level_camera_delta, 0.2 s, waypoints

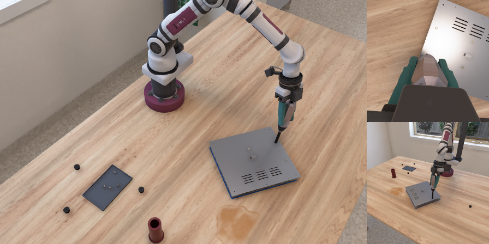R 352 818 683, 12 97 -21, -85 -1 -52, 33. Camera 986, 1 77 63, 100 -1 0

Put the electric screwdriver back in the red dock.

R494486498500500500467
